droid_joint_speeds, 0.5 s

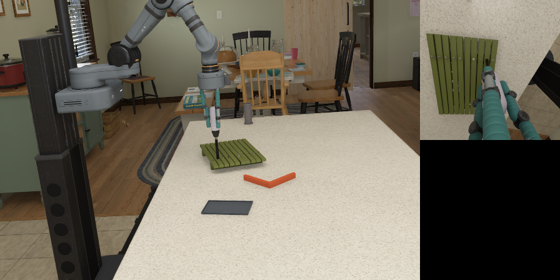R joints -3 16 36 114 -9 35 5, 553 -71 182, 0 0 -100, -45 -89 0, 33. Torso joints 833. Base. Camera 703 -1901 631, -9 96 -27, 99 7 -8

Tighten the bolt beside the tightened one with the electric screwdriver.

[0.00, 0.00, 0.02, 0.00, 0.00, -0.02, 0.00, 1.00, 0.000, 0.000, 0.000, 0.000]
